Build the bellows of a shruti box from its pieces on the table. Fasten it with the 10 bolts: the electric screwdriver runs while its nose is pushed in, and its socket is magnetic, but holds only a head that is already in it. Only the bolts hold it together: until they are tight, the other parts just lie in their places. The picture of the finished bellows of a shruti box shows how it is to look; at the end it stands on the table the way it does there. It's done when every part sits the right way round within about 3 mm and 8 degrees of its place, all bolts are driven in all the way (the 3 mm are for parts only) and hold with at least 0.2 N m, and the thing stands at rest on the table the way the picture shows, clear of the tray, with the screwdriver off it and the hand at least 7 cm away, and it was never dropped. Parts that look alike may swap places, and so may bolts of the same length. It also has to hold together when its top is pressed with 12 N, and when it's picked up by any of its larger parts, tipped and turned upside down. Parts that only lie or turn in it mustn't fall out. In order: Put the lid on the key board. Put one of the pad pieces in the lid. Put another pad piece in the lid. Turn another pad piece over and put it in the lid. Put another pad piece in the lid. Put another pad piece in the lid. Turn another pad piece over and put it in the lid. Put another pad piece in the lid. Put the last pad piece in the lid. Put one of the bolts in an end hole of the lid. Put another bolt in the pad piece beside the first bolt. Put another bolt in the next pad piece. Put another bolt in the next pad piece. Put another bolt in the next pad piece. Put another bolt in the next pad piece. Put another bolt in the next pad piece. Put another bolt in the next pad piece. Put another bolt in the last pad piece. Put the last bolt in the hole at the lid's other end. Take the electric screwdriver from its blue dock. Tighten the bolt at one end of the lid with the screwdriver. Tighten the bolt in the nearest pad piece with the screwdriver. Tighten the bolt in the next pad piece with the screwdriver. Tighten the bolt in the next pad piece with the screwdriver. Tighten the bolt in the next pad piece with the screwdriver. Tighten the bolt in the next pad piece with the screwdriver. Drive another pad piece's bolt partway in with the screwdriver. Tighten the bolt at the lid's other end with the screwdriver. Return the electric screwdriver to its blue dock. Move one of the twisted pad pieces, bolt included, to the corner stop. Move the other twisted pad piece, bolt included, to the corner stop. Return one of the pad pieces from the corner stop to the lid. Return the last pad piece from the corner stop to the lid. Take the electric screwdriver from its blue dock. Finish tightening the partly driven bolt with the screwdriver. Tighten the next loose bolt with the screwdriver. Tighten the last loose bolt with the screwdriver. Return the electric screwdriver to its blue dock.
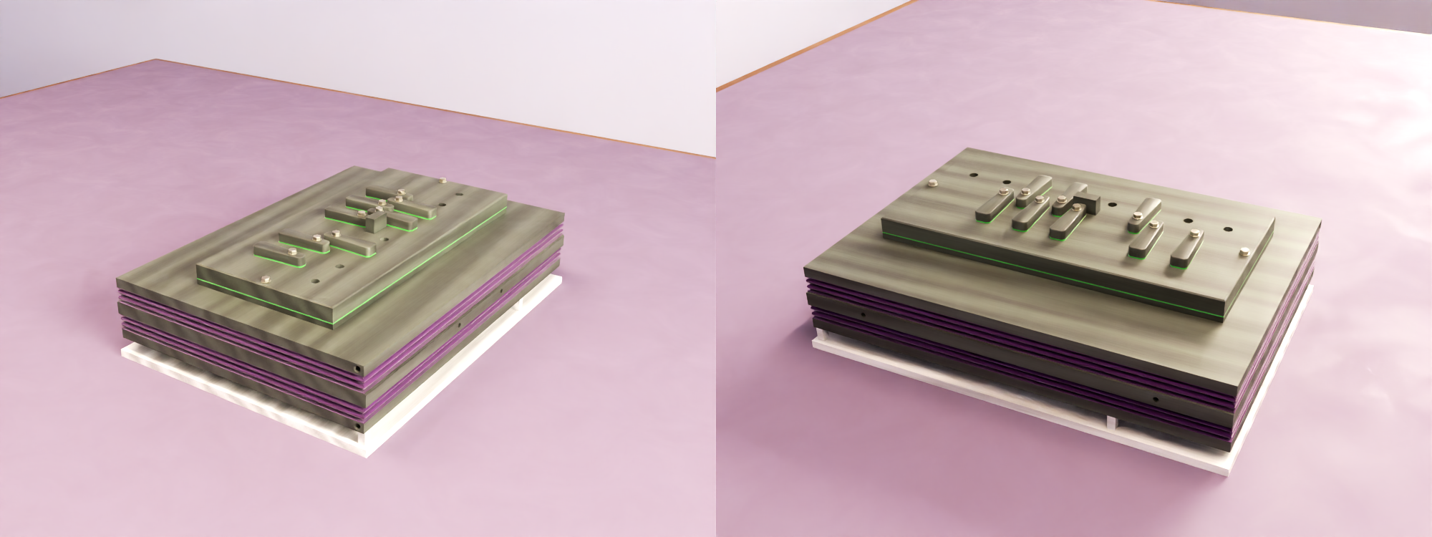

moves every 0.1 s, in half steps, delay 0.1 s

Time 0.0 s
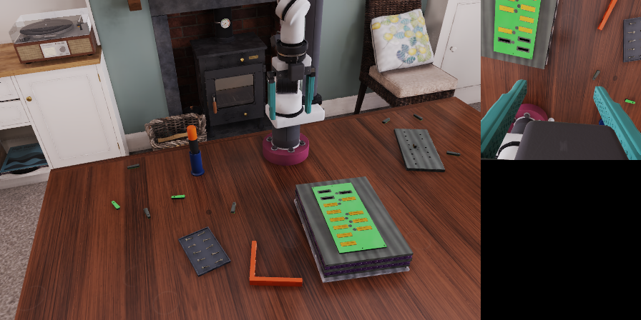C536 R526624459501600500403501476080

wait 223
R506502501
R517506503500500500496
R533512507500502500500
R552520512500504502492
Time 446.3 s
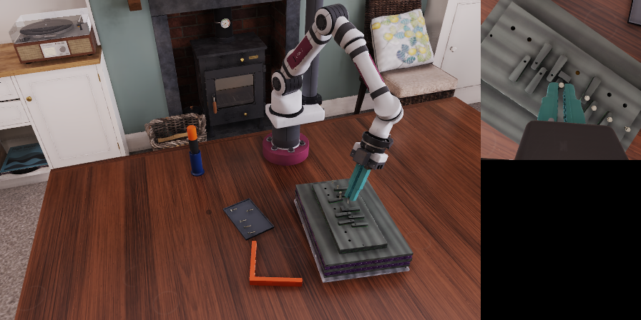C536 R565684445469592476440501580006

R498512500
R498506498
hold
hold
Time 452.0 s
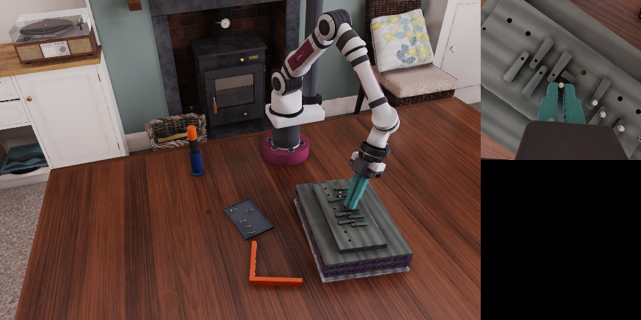C536 R565690444469592476439501580013

hold
hold
R502494500
R504488501
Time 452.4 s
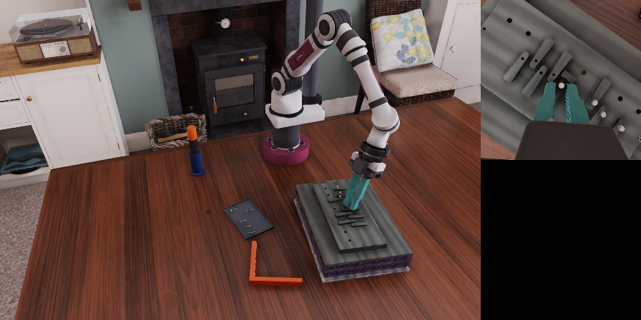C536 R565689444469592476439501580012

R507478503
R507472503
R503476504
R500484502
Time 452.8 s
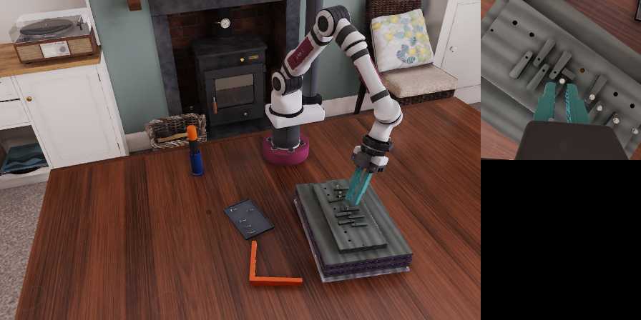C536 R566684445469592475439501580012

hold
hold
hold
hold
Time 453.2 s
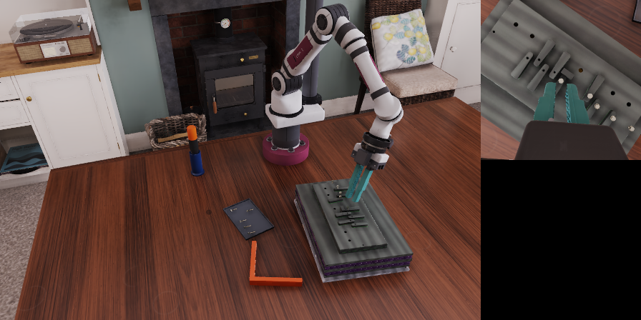C536 R566683445469592476439501580012

hold
hold
hold
hold
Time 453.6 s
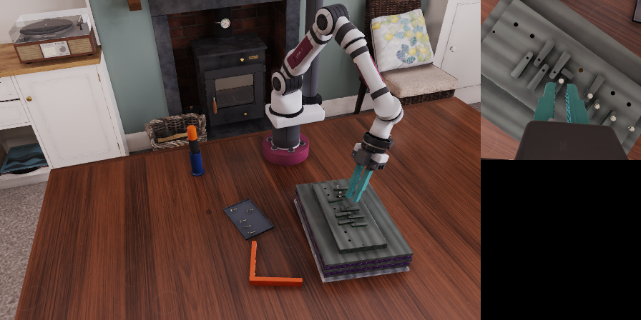C536 R566683445469592476439501580012

hold
hold
hold
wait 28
R494496501502502502500
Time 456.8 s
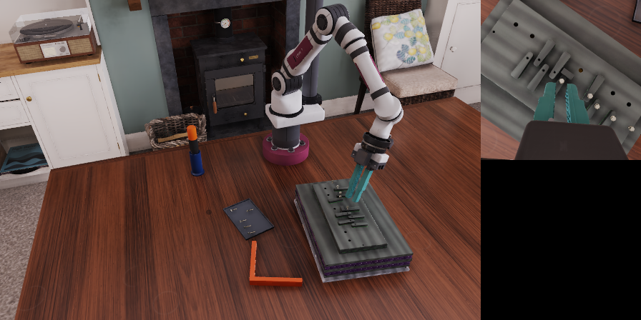C536 R566683445469592476439501580012

R484490502509504503500
R463486508519506505500
R441482513528510508500
R422478518539514504500
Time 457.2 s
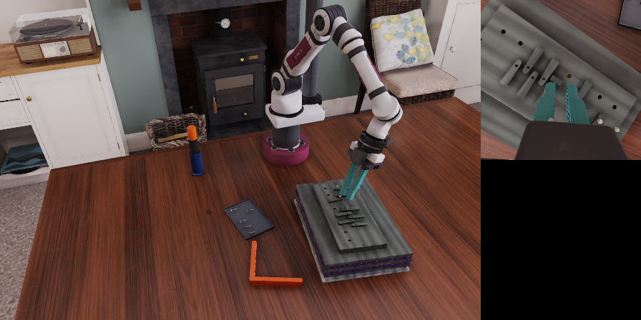C536 R556680447465593493445485582012

R407476525549516501500
R403482529553516492500
R404490531554518484500
R406500533551518474500
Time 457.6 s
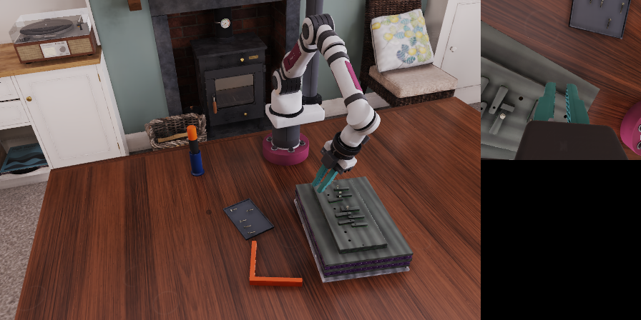C536 R538676452473592528451462578012

R408508533545518465500
R412518534538518456500
R416528535531518451500
R420540535520520448500
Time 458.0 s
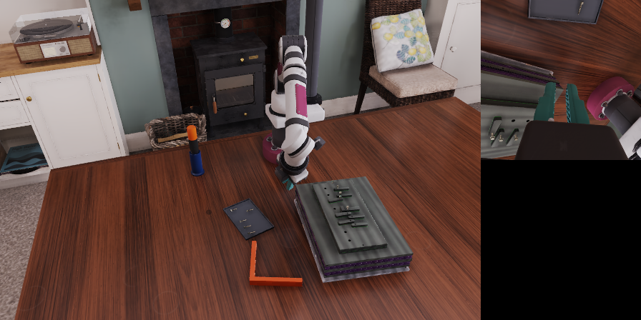C536 R519680460508583555447457573012

R426550534512522446500
R434558532502522445500
R440564530493522444500
R445564527488522449500
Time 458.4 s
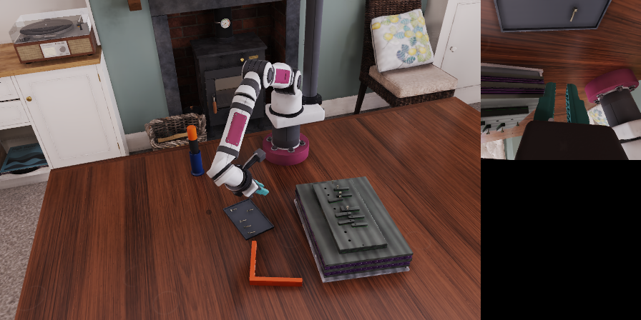C536 R503694467555566551447481582012

R451562524485520458500
R460554518485516470500
R473544510489512479500
R484530504495506491500
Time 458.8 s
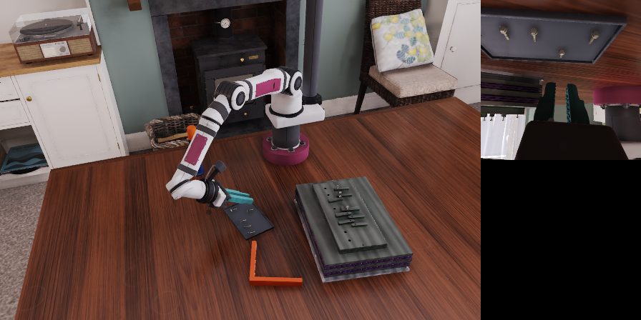C536 R496704470573556538454499589012

R494518501498502498500
hold
R500502498
hold
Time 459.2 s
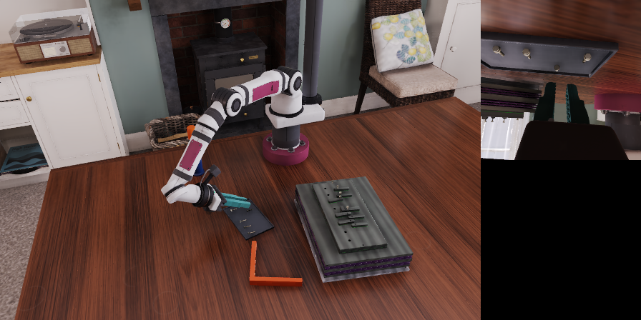C536 R495706470574556537455501589012

hold
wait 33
R498500500
R494500499
R486500498
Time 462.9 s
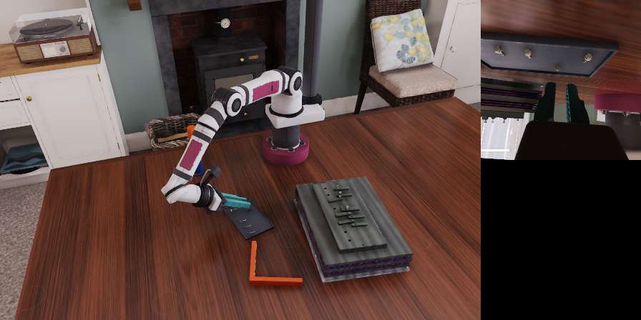C536 R495706470574556537455500589012

R473500498500498500500
R465498499500496500500
R464500502
R466502503500498500500
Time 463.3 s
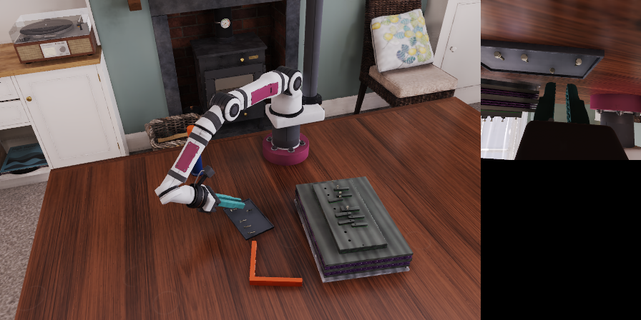C536 R489706470573556539453500588012

R474502502
R484500500
R492500501
hold
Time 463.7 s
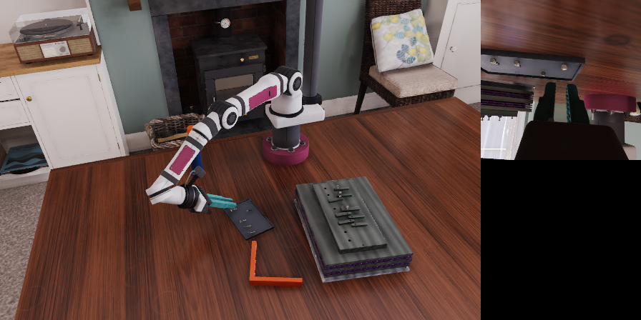C536 R484706470573556539453501588012

hold
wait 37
R498502500
R498504500
R500506500500498500500
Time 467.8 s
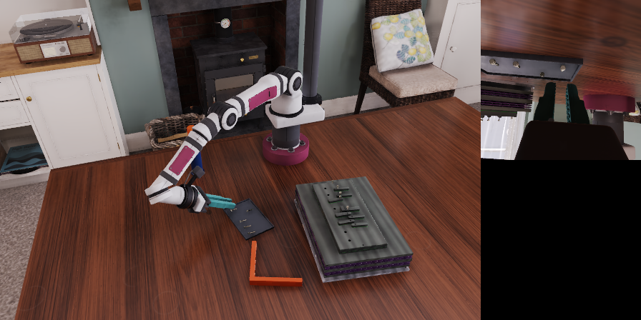C536 R484706470573556539453501588012

R502508500500498500503
R502510500
R500512500
R500512500500500500497
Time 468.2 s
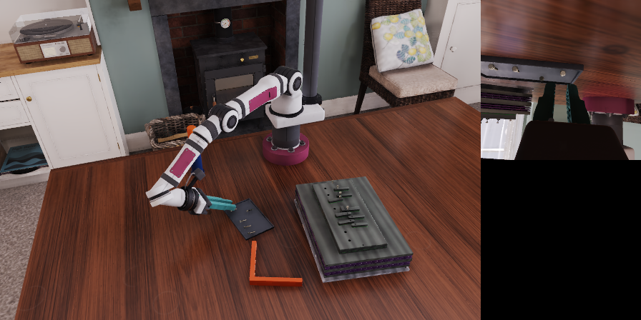C536 R484709470573556540452501588015

R500512500
R500510500
R500510500
R500508500
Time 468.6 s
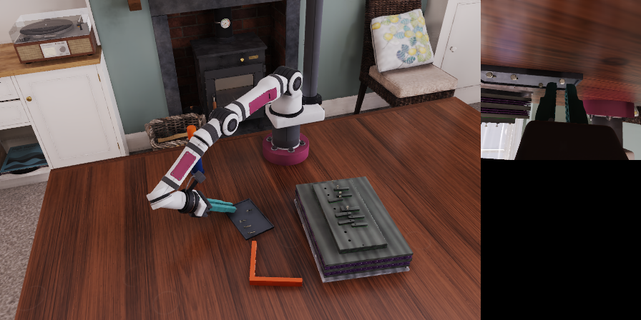C536 R484711470573556540452501588010

R500506500
R500504500
hold
R498502500500500500490
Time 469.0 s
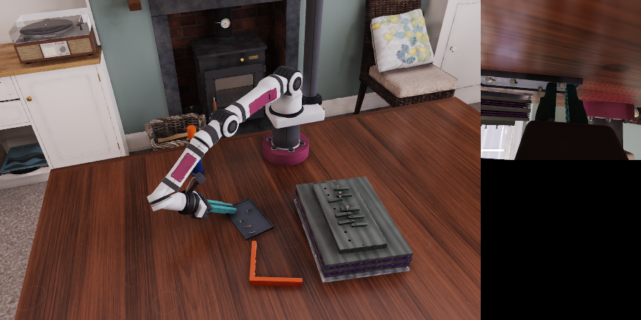C536 R484712470573556540452501588010

hold
R500502500
hold
hold
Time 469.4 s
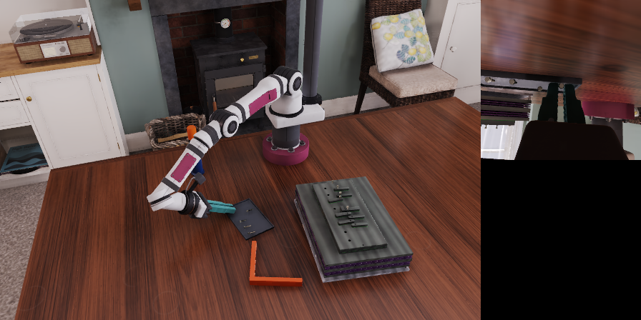C536 R484712470573556540452501588006

R500502500
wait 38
R500500500
R502494498
R505486495500500502500
R511474492507502507500
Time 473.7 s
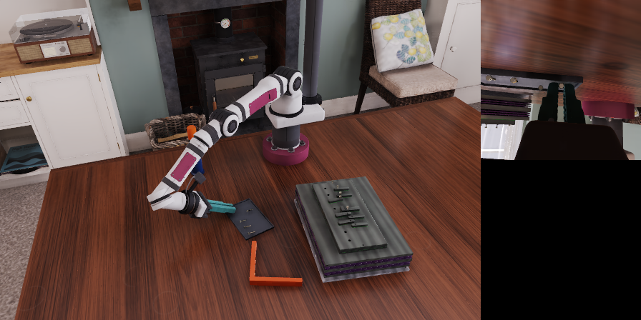C536 R485710470573556540452500588006

R521464489514502514500
R532456485519502521500
R543448479527504530500
R552444472532506539500
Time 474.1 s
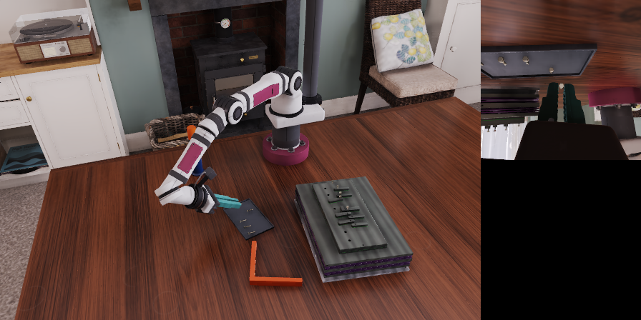C536 R491701467564561547456480587006

R562442466533508545500
R565444466530512548500
R568448467526514551500
R572452467522516553500
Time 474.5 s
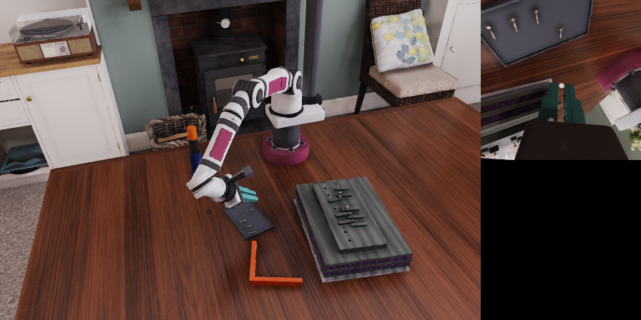C536 R505689459543570557476448582006

R573458464518516554500
R577466464513518557500
R579472463507522558500
R584476465503524556500
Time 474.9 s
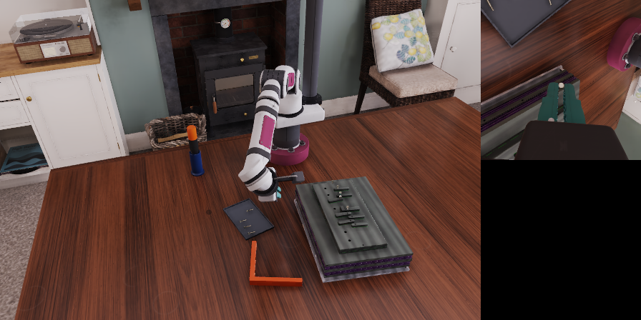C536 R521681452519577561513437577006

R586480466496524555500
R586488468490526554500
R586494470486528553500
R587498472482528551500
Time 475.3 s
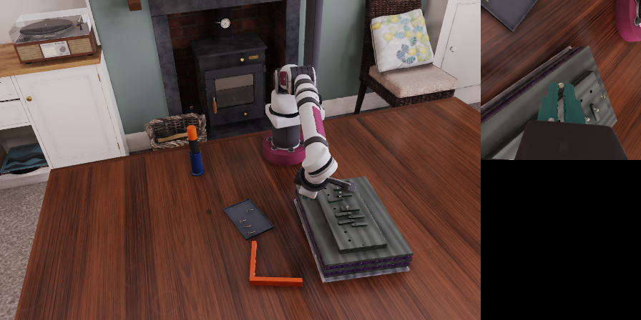C536 R540678445496584555551455573006

R587504476477528548500
R583510477474528540500
R576516480475526532500
R558522485479520523500
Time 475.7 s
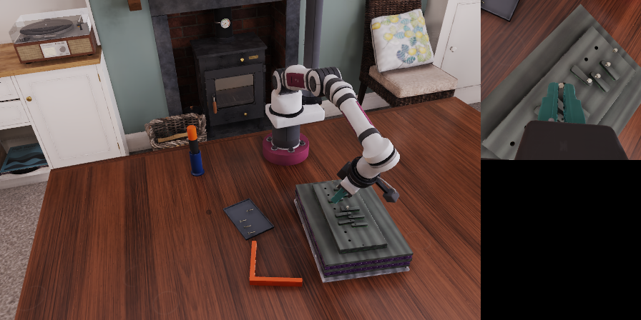C536 R558679441478588542574487566006

R539526490484514517500
R519526493489508510500
R508522497
R502514498
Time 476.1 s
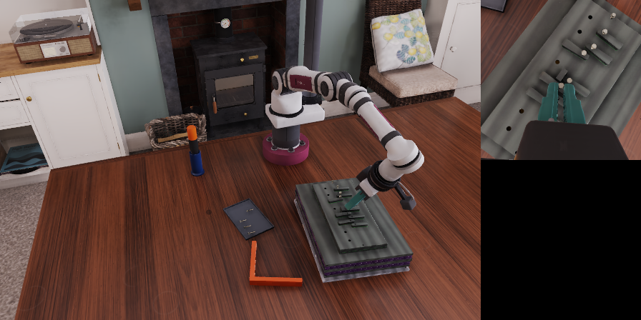C536 R564685440473589537579499561006

R500508498
hold
R500500500
hold
hold
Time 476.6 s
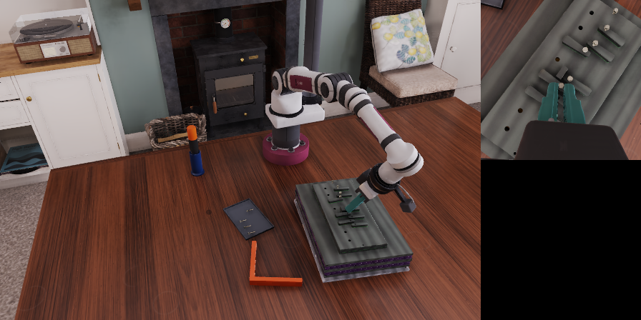C536 R564686440473589537579499561006

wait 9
R500502500
hold
R500504502
R500506502
R500508500
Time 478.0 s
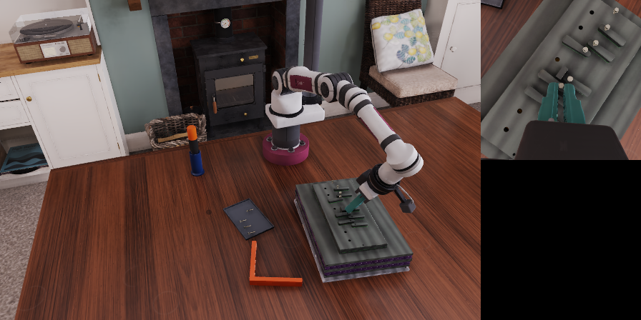C536 R564687440473589537579499561006

R500508498
R500506500
R500504500
R500502500
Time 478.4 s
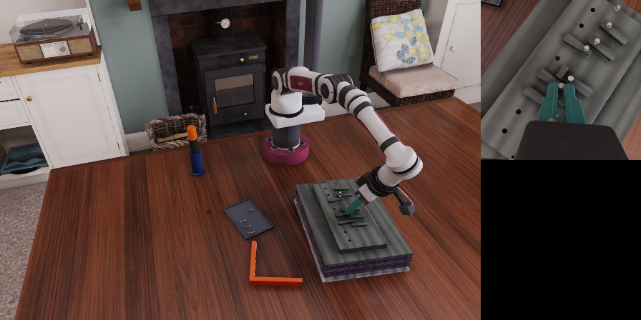C536 R564688440473589537579499561006

R500502500
R500502500
hold
hold
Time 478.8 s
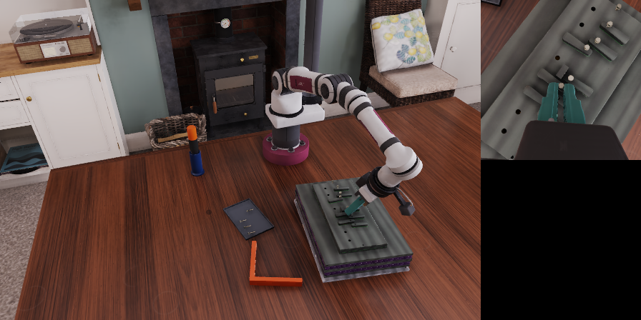C536 R564688440473589537579499561006

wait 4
R498502500
R498504500
R498504500
hold
R500500500500500500514
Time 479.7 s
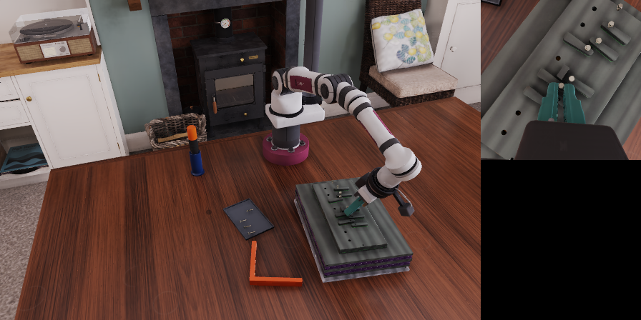C536 R563689440473589537579499561006

R500500500500500500506
hold
hold
hold
hold
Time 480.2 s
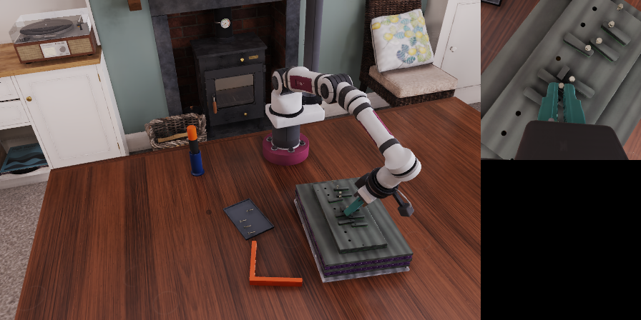C536 R563689440473589537579499561012

hold
R502496500
R504490497
R503480495
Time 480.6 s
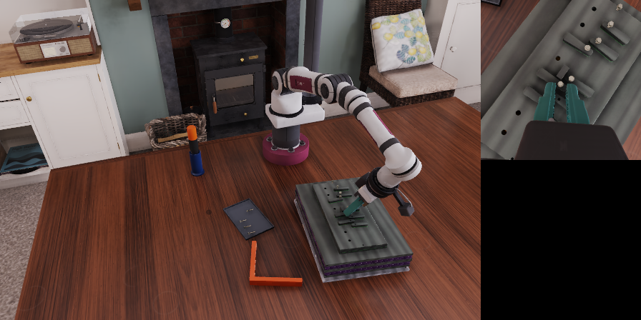C536 R564687439473589537579499561012

R501472494
R501472496
R502480498
R502490500
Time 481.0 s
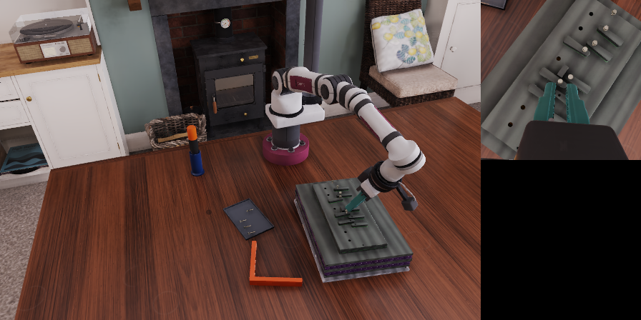C536 R564682438473589537579499561012

R500496500
hold
hold
hold
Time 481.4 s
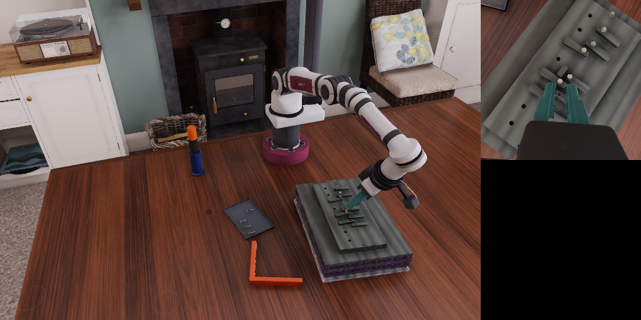C536 R564682438473589537579499561012

hold
hold
hold
hold
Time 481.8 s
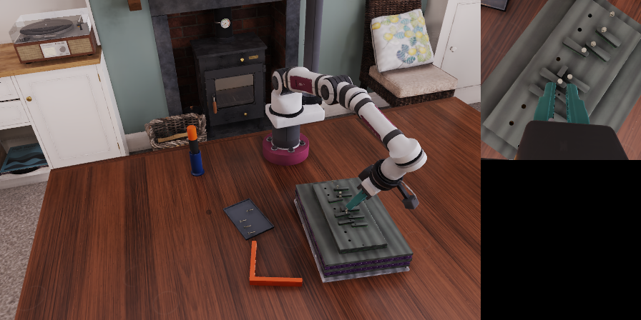C536 R564682438473589537579499561012

hold
hold
hold
hold
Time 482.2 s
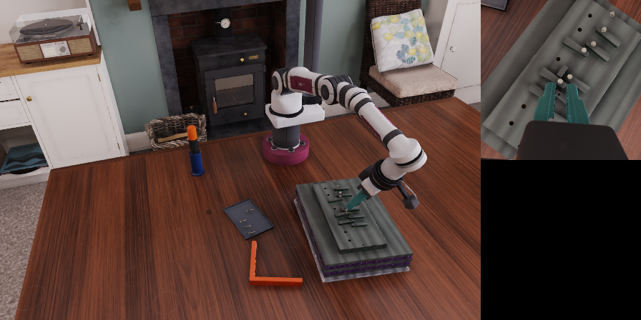C536 R564682438473589537579499561012

hold
hold
hold
hold
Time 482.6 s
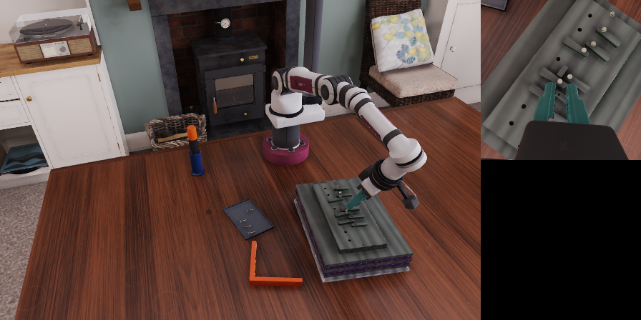C536 R564682438473589537579499561012

hold
hold
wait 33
R498500500
R492498501503498495500
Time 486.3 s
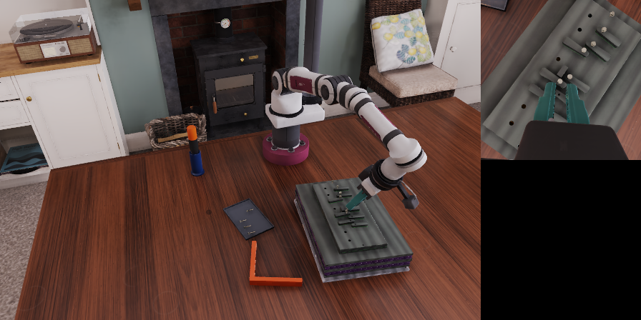C536 R564682439473589537579498561012

R482496503507494491500
R468494503514488486500
R455492507519482477500
R437492512523478468500
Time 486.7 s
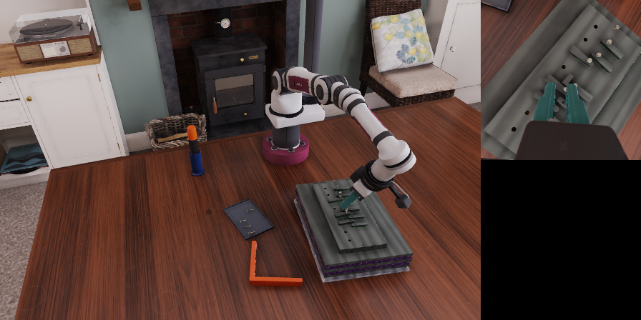C536 R556680439482588544571480568012

R426492516524476462500
R422496520524474458500
R421498522521474452500
R421500522516474447500
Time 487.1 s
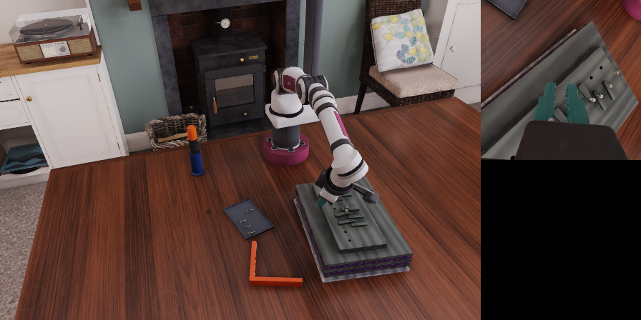C536 R541680443499583556549452573012

R421504526511474444500
R424510530507476440500
R422516534502476437500
R425524538494478436500
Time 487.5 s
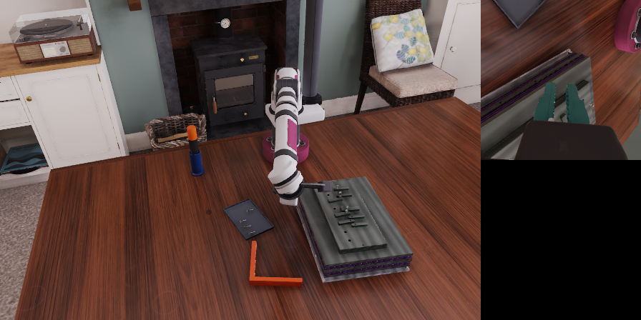C536 R524682449524575562508435576012

R431530539488482435500
R435534540480484436500
R438538542474486437500
R440544542468488440500
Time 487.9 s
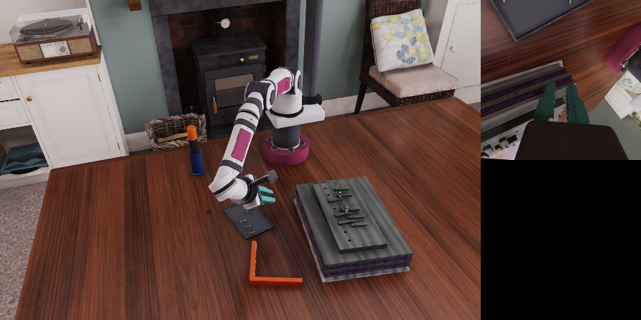C536 R509689457552564556470452583012

R442546543465490443500
R450550544464494451500
R459550539468496461500
R470544531475496471500
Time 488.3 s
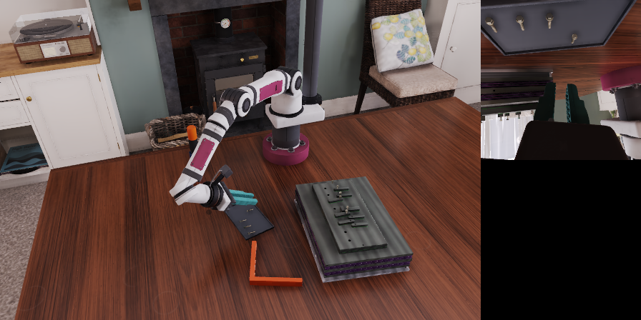C536 R499700466573553544455490589012

R483534521483498482500
R493524509491500491500
R498514502
hold
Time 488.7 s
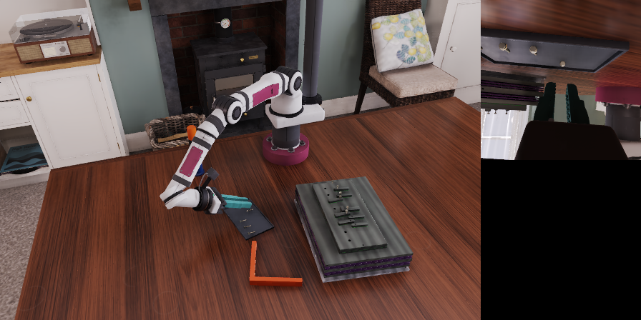C536 R496705469577550540454501589012

R500502498
hold
hold
hold
hold
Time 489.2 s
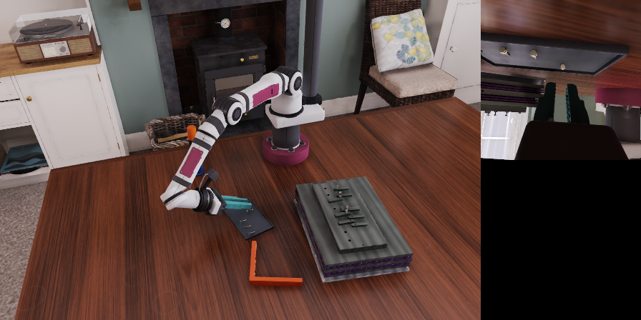C536 R496706469577550540454501589012

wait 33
R500502500
R500506500
R500512502500498500500
R502516502
R502520502
